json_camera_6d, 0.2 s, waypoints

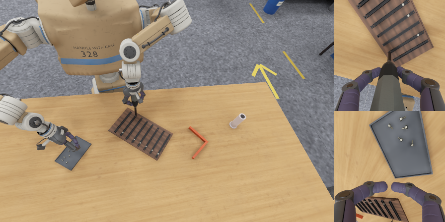R -416 158 787, 31 51 80, -60 -55 58, 5, tips 0 -11 130, 0 10 131. L -159 -44 832, -12 47 88, -86 39 -33, 23, tips 0 19 145, 0 -20 146. Base. Camera 1637, 12 -49 -86
{"right": {"position": [-0.416, 0.158, 0.787], "rotation": [-0.736, 0.663, -0.137, -0.602, -0.547, 0.582], "gripper": 0.005, "thumb": [0.000, -0.011, 0.130], "index": [0.000, 0.010, 0.131]}, "left": {"position": [-0.159, -0.044, 0.832], "rotation": [0.498, 0.790, -0.357, -0.859, 0.394, -0.326], "gripper": 0.023, "thumb": [0.000, 0.019, 0.145], "index": [0.000, -0.020, 0.146]}, "base": [0.000, 0.000, 0.000]}

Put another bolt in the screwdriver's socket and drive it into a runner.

{"right": {"position": [-0.457, 0.204, 0.772], "rotation": [0.048, 0.826, -0.561, -0.998, 0.063, 0.007], "gripper": 0.005, "thumb": [0.000, -0.011, 0.130], "index": [0.000, 0.011, 0.131]}, "left": {"position": [-0.159, -0.044, 0.832], "rotation": [0.498, 0.790, -0.357, -0.859, 0.394, -0.326], "gripper": 0.007, "thumb": [0.000, -0.004, 0.134], "index": [0.000, 0.014, 0.128]}, "base": [0.000, 0.000, 0.001]}
